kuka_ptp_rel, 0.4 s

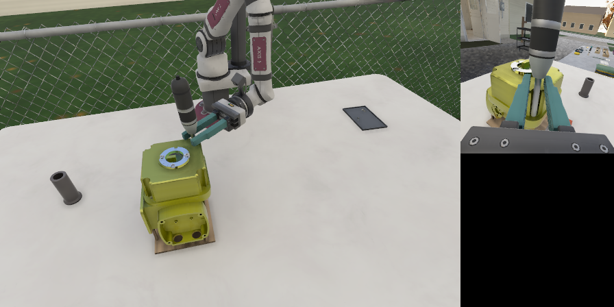R joints -19 40 134 -133 101 -40, 385 -119 207, 51 -86 -8, -86 -51 3, 22. Camera 866 -125 561, -74 15 -65, 22 97 -4

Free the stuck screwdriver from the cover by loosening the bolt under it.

PTP_REL {A1 -0.45, A2 4.26, A3 -15.33, A4 14.76, A5 4.82, A6 -13.72}
